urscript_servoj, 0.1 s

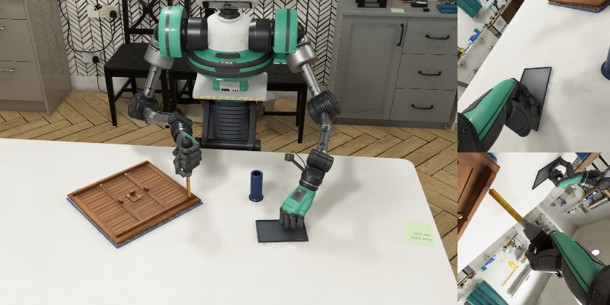R joints 24 22 -32 110 -13 -36 -60, 621 -107 179, 93 -36 -1, 35 92 -21, 0, tips 36 65 101, 20 38 69, 5 36 70, -9 29 67, -21 28 67. L joints 49 28 -28 63 57 -65 -36, 629 238 0, -4 4 -100, -75 66 6, 0, tips 17 -39 106, 19 -52 108, 6 -43 74, -10 -40 66, -21 -39 59. Torso joints 232. Base. Camera 1855 156 1027, -84 -7 -53, -9 100 0
servoj([0.4146, 0.3895, -0.5555, 1.9208, -0.2254, -0.6280, -1.0463]) # right
rq_move(255) # right
set_thumb([0.036, 0.065, 0.101]) # right
set_index([0.020, 0.038, 0.069]) # right
set_middle([0.005, 0.036, 0.070]) # right
set_ring([-0.009, 0.029, 0.067]) # right
set_little([-0.021, 0.028, 0.067]) # right
servoj([0.8499, 0.4837, -0.4921, 1.0923, 1.0035, -1.1339, -0.6255]) # left
rq_move(255) # left
set_thumb([0.017, -0.039, 0.106]) # left
set_index([0.019, -0.052, 0.108]) # left
set_middle([0.006, -0.043, 0.074]) # left
set_ring([-0.010, -0.040, 0.066]) # left
set_little([-0.021, -0.039, 0.059]) # left
set_torso([0.232])
set_base([0.000, 0.000, 0.0000])

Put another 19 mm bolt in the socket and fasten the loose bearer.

servoj([0.4061, 0.3852, -0.5556, 1.9149, -0.2346, -0.6211, -1.0415]) # right
set_thumb([0.034, 0.072, 0.098]) # right
set_index([0.021, 0.044, 0.052]) # right
set_middle([0.005, 0.043, 0.052]) # right
set_ring([-0.010, 0.043, 0.050]) # right
set_little([-0.023, 0.041, 0.049]) # right
servoj([0.8510, 0.4822, -0.4927, 1.0882, 1.0030, -1.1328, -0.6273]) # left
set_thumb([0.018, -0.042, 0.104]) # left
set_index([0.020, -0.049, 0.106]) # left
set_middle([0.006, -0.043, 0.071]) # left
set_ring([-0.010, -0.040, 0.063]) # left
set_little([-0.021, -0.039, 0.056]) # left
